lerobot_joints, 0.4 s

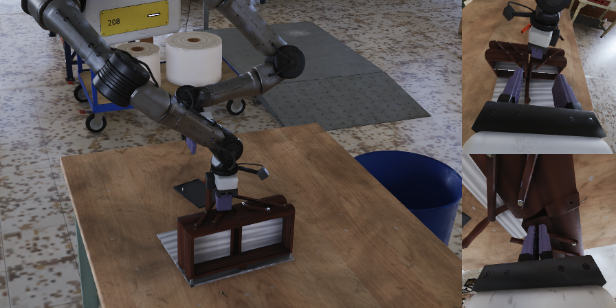R joints 74 -1 -127 73 84 -51 -165, 467 36 180, 0 0 -100, 91 -40 0, 5. L joints 34 37 -108 126 -47 -84 -84, 308 81 274, 90 -25 -36, -27 -96 0, 54. Torso joints 581. Base. Camera 1778 -906 1174, -71 52 -46, 58 81 2
{"right_j1.pos": 74.3, "right_j2.pos": -0.5, "right_j3.pos": -126.8, "right_j4.pos": 72.6, "right_j5.pos": 83.6, "right_j6.pos": -51.3, "right_j7.pos": -165.5, "right_grip.pos": 5, "left_j1.pos": 34.2, "left_j2.pos": 37.4, "left_j3.pos": -108.4, "left_j4.pos": 125.9, "left_j5.pos": -47.1, "left_j6.pos": -83.5, "left_j7.pos": -83.6, "left_grip.pos": 58, "t1.pos": 581.3, "forward.pos": 0.0, "left.pos": 0.0, "turn_left.pos": 0.0}

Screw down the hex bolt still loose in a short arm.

{"right_j1.pos": 74.3, "right_j2.pos": -0.5, "right_j3.pos": -126.8, "right_j4.pos": 72.5, "right_j5.pos": 83.7, "right_j6.pos": -51.3, "right_j7.pos": -165.4, "right_grip.pos": 0, "left_j1.pos": 34.2, "left_j2.pos": 37.4, "left_j3.pos": -108.4, "left_j4.pos": 125.9, "left_j5.pos": -47.1, "left_j6.pos": -83.5, "left_j7.pos": -83.6, "left_grip.pos": 58, "t1.pos": 581.3, "forward.pos": 0.0, "left.pos": -0.1, "turn_left.pos": 0.0}
